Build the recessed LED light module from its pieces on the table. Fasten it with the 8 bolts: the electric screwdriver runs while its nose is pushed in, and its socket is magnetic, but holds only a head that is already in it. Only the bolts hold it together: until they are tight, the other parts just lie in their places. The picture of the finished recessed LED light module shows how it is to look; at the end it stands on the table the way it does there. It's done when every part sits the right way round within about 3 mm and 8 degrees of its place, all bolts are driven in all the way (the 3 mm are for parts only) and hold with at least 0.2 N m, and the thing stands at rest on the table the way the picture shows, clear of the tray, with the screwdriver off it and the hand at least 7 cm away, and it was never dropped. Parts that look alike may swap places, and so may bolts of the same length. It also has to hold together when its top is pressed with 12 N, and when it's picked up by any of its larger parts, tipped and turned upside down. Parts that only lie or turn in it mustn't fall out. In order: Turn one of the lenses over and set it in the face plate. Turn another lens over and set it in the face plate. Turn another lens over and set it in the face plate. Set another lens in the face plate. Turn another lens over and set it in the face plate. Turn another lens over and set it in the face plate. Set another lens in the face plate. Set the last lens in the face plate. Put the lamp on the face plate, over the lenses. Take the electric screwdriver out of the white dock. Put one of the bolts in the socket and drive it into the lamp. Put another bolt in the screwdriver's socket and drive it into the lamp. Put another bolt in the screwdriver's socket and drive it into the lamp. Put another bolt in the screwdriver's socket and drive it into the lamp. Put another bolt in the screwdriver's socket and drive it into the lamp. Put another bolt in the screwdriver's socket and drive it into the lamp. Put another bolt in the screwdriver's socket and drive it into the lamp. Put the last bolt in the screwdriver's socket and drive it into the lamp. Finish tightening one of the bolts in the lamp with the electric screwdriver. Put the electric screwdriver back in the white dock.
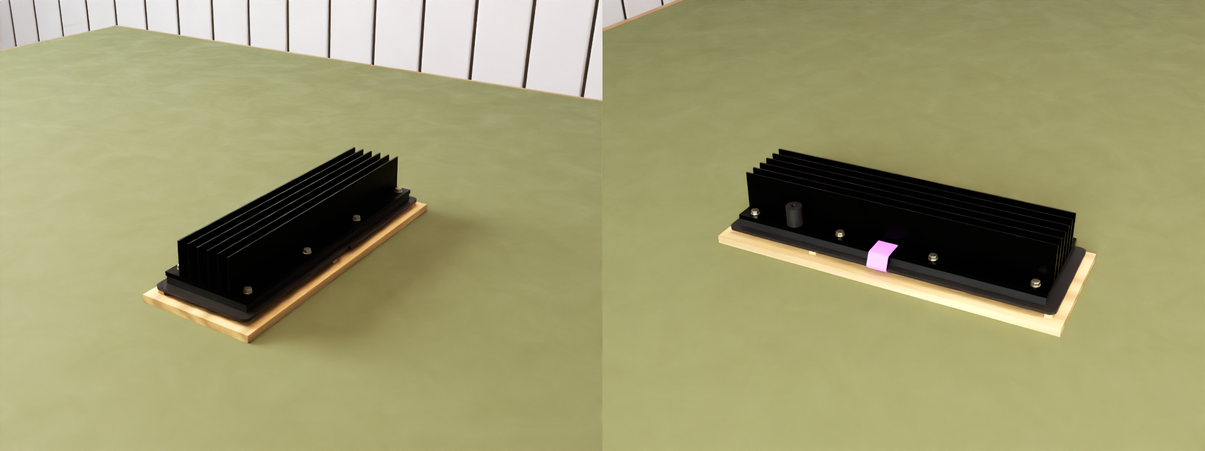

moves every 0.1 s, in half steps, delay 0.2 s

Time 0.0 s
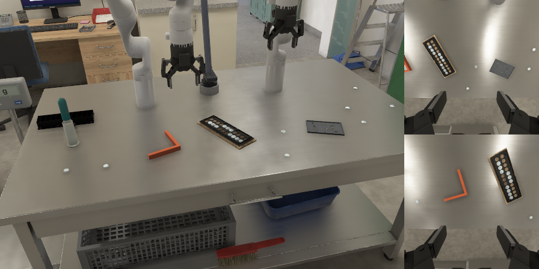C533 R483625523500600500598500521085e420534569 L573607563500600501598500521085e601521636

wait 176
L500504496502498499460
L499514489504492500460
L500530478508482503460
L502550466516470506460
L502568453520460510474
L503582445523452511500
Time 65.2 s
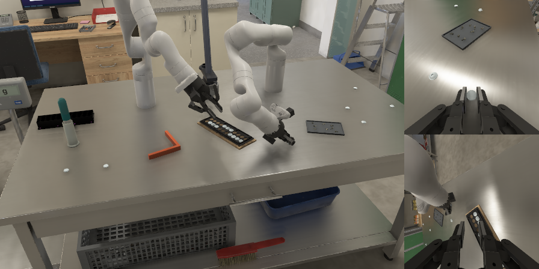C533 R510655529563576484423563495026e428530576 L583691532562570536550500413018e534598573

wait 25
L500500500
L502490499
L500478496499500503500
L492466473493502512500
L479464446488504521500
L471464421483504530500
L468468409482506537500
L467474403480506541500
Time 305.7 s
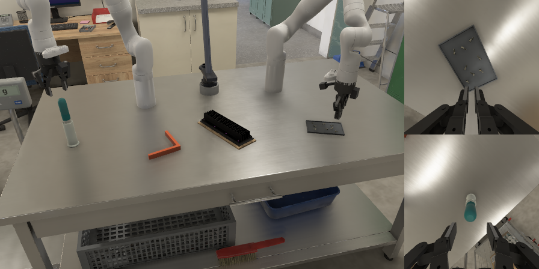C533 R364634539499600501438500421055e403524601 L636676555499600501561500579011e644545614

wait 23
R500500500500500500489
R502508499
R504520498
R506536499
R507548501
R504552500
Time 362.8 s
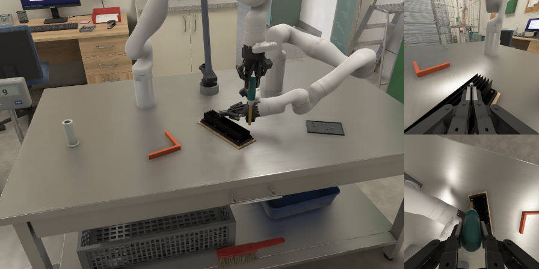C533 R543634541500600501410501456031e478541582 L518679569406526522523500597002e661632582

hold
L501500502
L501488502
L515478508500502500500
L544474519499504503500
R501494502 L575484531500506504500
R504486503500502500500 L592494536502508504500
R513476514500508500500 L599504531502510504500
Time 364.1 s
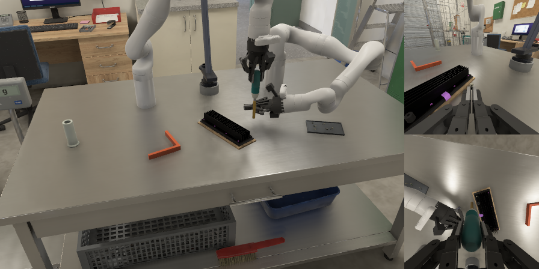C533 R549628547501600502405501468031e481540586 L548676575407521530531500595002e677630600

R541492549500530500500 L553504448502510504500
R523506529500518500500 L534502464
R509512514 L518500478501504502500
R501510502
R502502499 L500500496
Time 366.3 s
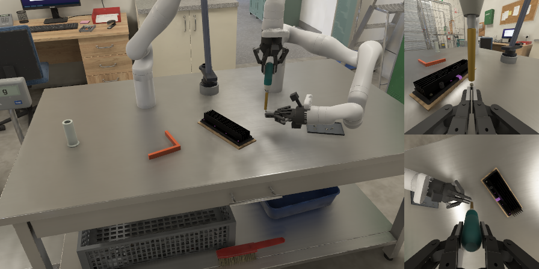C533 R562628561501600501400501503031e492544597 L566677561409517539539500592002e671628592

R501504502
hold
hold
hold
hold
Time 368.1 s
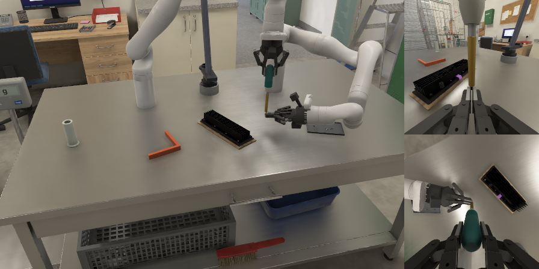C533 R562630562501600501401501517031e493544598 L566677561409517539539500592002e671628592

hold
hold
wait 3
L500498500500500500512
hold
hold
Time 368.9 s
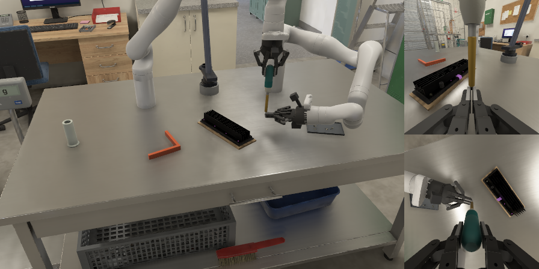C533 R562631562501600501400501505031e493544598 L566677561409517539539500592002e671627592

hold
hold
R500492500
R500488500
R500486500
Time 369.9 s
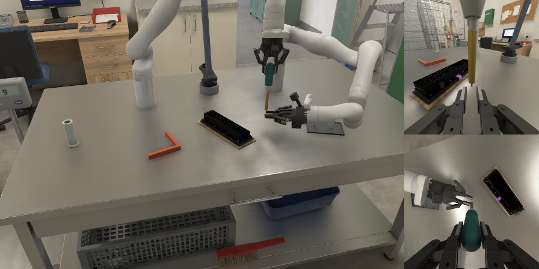C533 R562628562501600501400501505031e493544598 L566677561409517539539500592018e671627592

R500498500
hold
hold
hold
hold
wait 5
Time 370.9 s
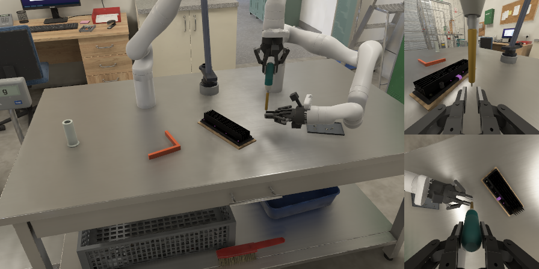C533 R562628562501600501400501505031e493544598 L566677561409517539539500592018e671627592

hold
hold
hold
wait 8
R496494500 L505500497
R489486501 L516498492499498498500
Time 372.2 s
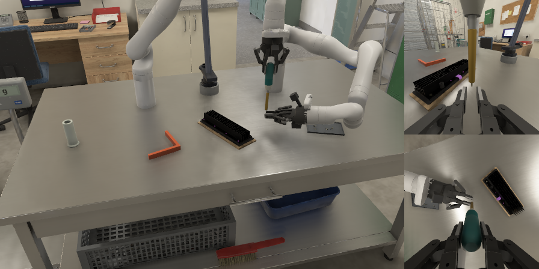C533 R562628562501600501400501505031e493544598 L566677561409517539539500592018e671627592

R467482505500502500500 L532500489494492487500
R438488510500504500500 L547502487489482472500
R415498516500506500500 L554502488487474459500
R404502521502506499500 L554502492488470451500
R398506524503506501500 L553502495489468448492
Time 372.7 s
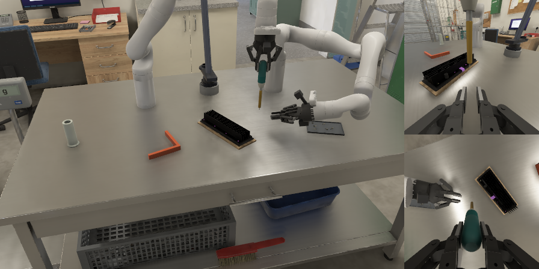C533 R553626563501600501400501507031e487539600 L573677558410531530531500595018e674620596

R397508520501506502500 L554502497489468445500
R395508517500506500500 L558504497494466445500
R392506516500506500500 L556500498497462446500
R391504517501508502500 L555502498501456451500
R395504521501508502500 L551500500504454456500
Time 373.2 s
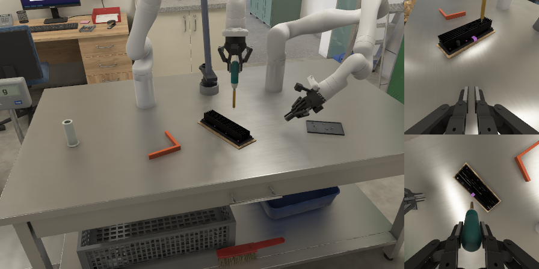C533 R526628568502600501401502513031e465526607 L587678557430571502502499600010e674581612

R403508520501506502500 L549500501506450462500
R416516518500504500500 L546500503508448465500
R435522513501504502500 L543502502510448471500
R464522508 L538502502513446476500
R486520502 L538502502513446481500
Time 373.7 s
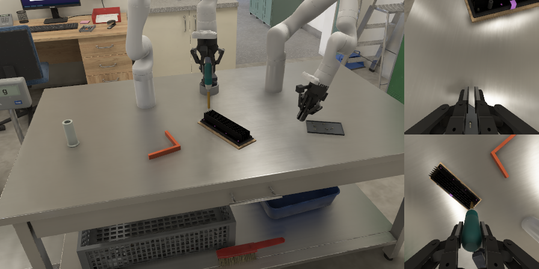C533 R501632573502600501402501518031e444520615 L600679557463591484459500591010e651548618

R496512500 L536502501512446483500
R498506501 L536502501513444485500
L535498499512444488500
R500500500 L533498500511442490500
L532500502512440492500
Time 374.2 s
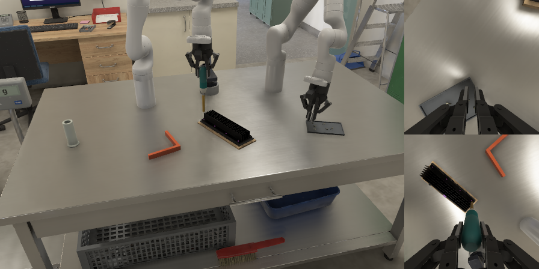C533 R498636574501600502402500519031e443519615 L611679557488598482417500556010e624535613

L530500503513438494500
L530502503512438497500
L529502501513438498500
L531504501513438498500
L531506501513438500500
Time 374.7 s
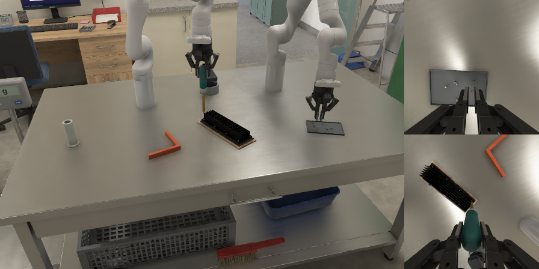C533 R498636574501600502402500519031e443519615 L619679558499599488400500508010e612533609

L529514501512442501500
L527518501510448502500
L516524501508466503500
L507524501504484500500
L502518499
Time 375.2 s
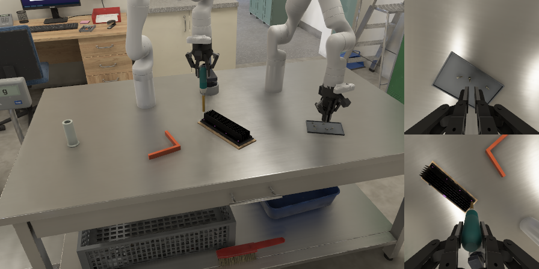C533 R498636574501600502402500519031e443519615 L626682558501600499409500458010e608537601

L500508500500500500500
hold
hold
hold
hold
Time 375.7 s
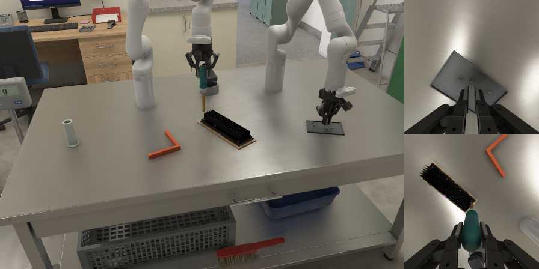C533 R498636574501600502402501519031e443519615 L626685558500600500411500454010e608540598

hold
hold
hold
hold
hold
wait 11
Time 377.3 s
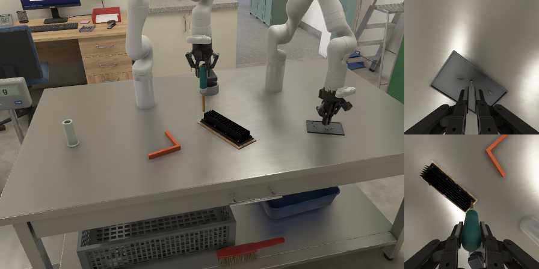C533 R498636574501600502402501519031e443519615 L626685558500600500411500454010e608540598

R500504500 L501508502
R500512500 L500518504500502500500
R500522500 L498526505500504500500
R500530500 L498526501
R499530503 L500520500
R501520502 L501512502
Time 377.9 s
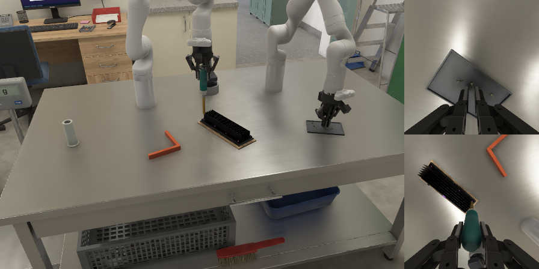C533 R498639574501600502402501519031e444520615 L626689559500600500410500456010e609541596

R502510499 L500502500
R500508500 L500502500500500500495
R500506500 L500502500500500500495
R500502500 L500502500500500500493
hold
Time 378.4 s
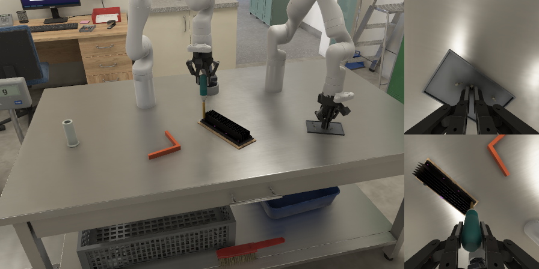C533 R498644574501600502402500519031e447520613 L626691559500600500410500456002e610543595

hold
hold
hold
hold
hold
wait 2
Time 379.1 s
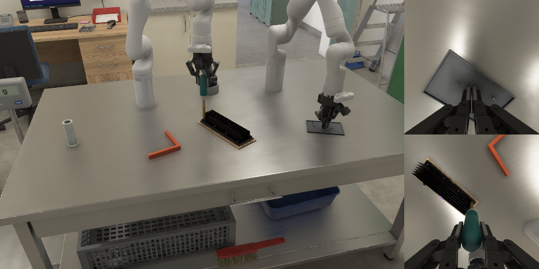C533 R498644574501600502402501519031e447520613 L626691559500600500410500456002e610543595

hold
Re491500491
hold
hold
hold
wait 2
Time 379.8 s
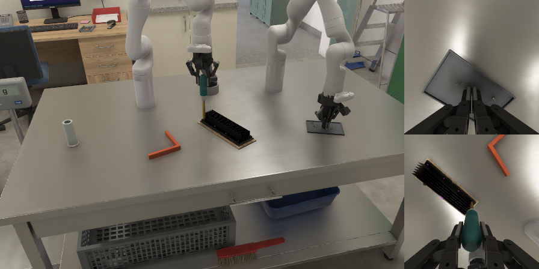C533 R498644574501600502402501519031e446520612 L626691559500600500410500456002e610543595

hold
hold
hold
hold
hold
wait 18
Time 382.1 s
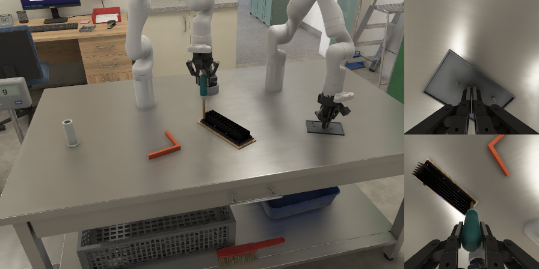C533 R498644574501600502402501519031e446520612 L626691559500600500410500456002e610543595

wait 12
L498498501
R500502500 L498488501500502500500
R500508500 L490476498497508499500
R501512502 L475466494492524497500
R501514502 L457468494489540496500
R501516502 L446468494485552496500
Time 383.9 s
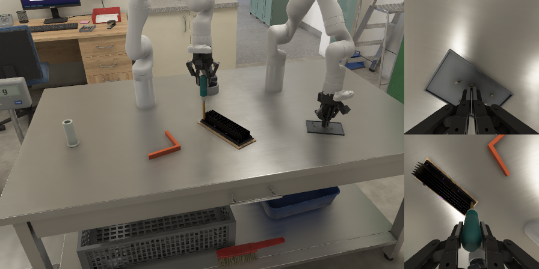C533 R498645574501600502402500519031e447520612 L625688559501600498408500460002e609539598

R501516502 L439472498483558497500
L437474499482558500500
L436476495483558501500
L436478495484558503500
L434478496483560506500
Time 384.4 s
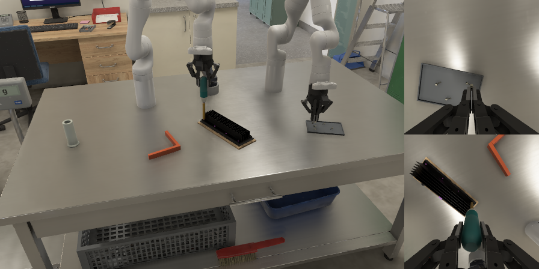C533 R498646574500600502402500519031e447521611 L610680558499599484400500508002e608532610

L437478497484560508500
L436478495485558510500
L435480493486558513500
L431484495487560515500
L432482492488560517500
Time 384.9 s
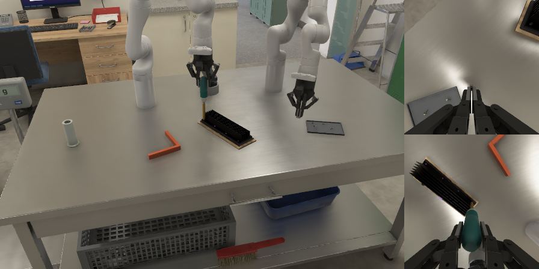C533 R498646574500600502402500519031e447521611 L595675557485596475416501554002e616531616

L430482493489558519500
L429482494491556522500
L426484498491556527500
L423484497491556528500
L423486497495554531500
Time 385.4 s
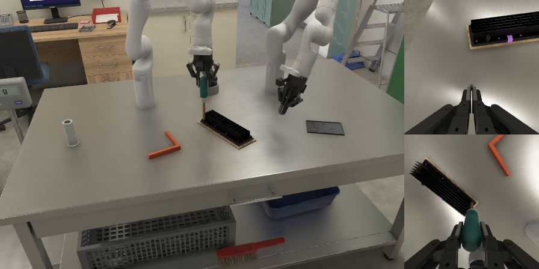C533 R498646574500600501402500519031e447521611 L576670555460589479455501589002e637540616

L418490495498552534500
L418496495499548540500
L414502497503542547500
L414510497505532553500
L413516499510522557500
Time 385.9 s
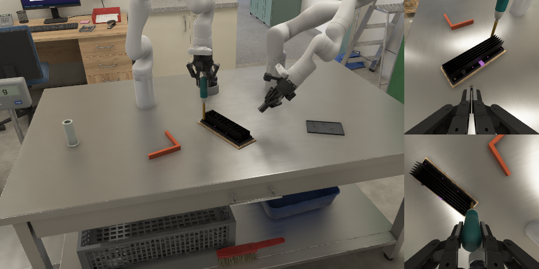C533 R498646574500600501402500519031e448521611 L556666555432573501502500600002e658568602

L417520502512512558500
L426528502513508556500
L440534500511506546500
L466532498506504526500
L488526499502500510500
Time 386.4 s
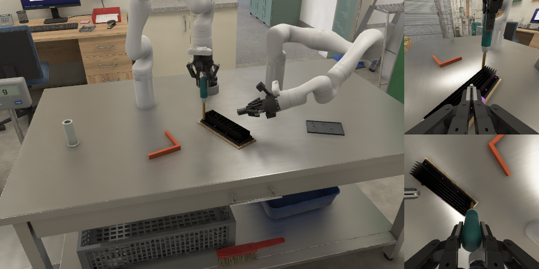C533 R498647574500600501402500519031e448521611 L533671554406528521521500598002e665629585

L501514497
hold
hold
hold
hold
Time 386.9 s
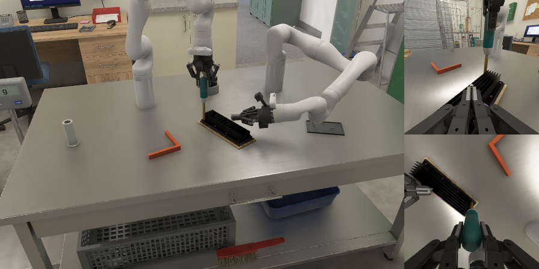C533 R498647574500600501402500519031e448521611 L530675554404520522522500598002e664636585

hold
hold
hold
hold
hold
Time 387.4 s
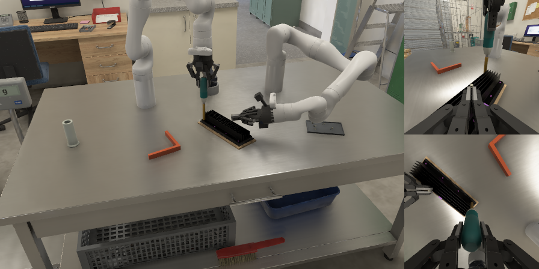C533 R498647574500600501402500519031e448521611 L530676554404520522522500598002e664636585

hold
hold
hold
hold
hold
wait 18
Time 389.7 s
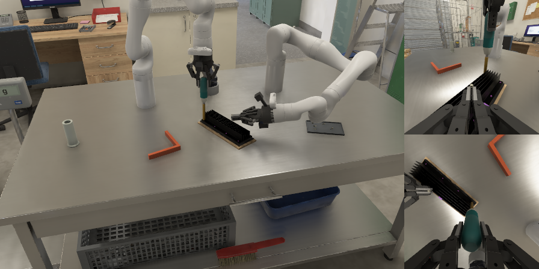C533 R498647574500600501402500519031e448521611 L530676554404520522522500598002e664636585

hold
hold
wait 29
L500504500
L500514500
R499506503 L500524500
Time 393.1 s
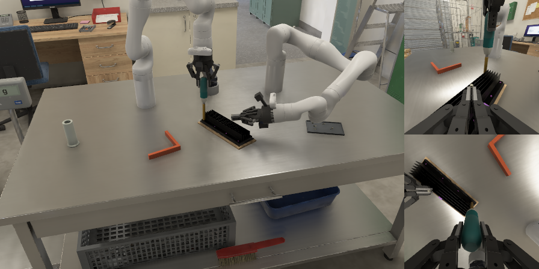C533 R498647574500600501402500519031e448521611 L530676554404520522522500598002e664636585

R499500503 L500520500
R499492503 L500510500
R500484500 L500506500
R501472502
R501454502
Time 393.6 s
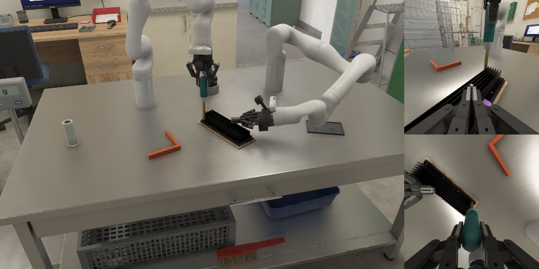C533 R498646574501600501402500519031e447521611 L530679554404519522522500598002e664639586

R501452502
R501462502
R501476502500500500500
R499488503
hold
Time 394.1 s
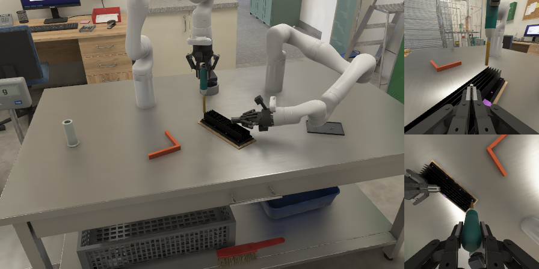C533 R498637575501600501402501519031e442520614 L530679554404519522522500598002e664639586

hold
hold
hold
hold
hold
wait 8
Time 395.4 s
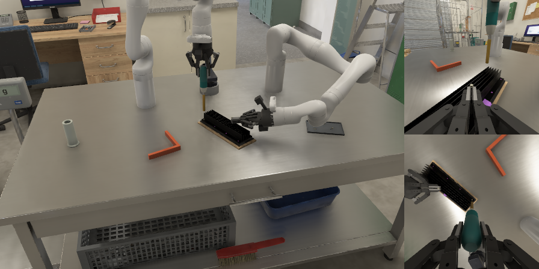C533 R498635575501600501402501519031e441519615 L530679554404519522522500598002e664639586

R502498499 L500504500
R504490498 L500498500
R510482498 L503488501
R533478495500498500500 L521480503500504500500
R562478490500496500500 L545478505500508500500
R584480486501496502500 L570486507500510500500
R599482484500496500500 L583492511500514500500
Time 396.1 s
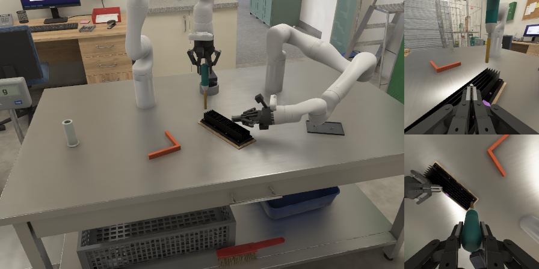C533 R501632574502600501402501519031e442520614 L532677555405520523523500597002e664637586

R607482482500494500500 L595498514500514500500
R607482478500494500500e576530459 L597500518501516502500
R605486474500494500500 L588502518501514502500
R603490473499496498500 L573504514500512500500
R603488480499496498500 L552504511500510500500
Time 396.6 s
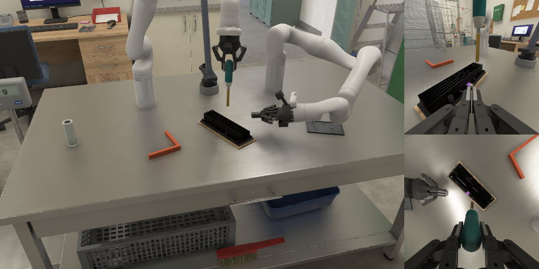C533 R526627570500600501401500514031e461525605 L553675558407520532533500595002e671633593

R604488481499494498500 L532504507
R597492485499494498500 L513502505502504499500
R584498486500496500500 L504502503
R557502490499498498500 L499500503500502500500
R529510495499498498500
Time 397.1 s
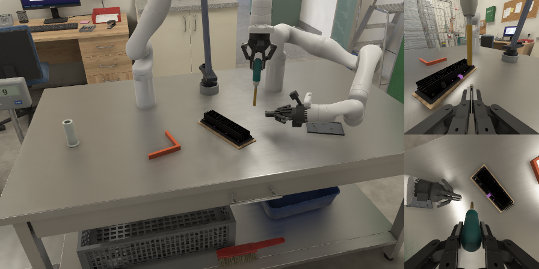C533 R553625564500600501400500509031e483537597 L566676560409519538538500592002e673633595

R507510497
R502504499
R499500498
hold
hold
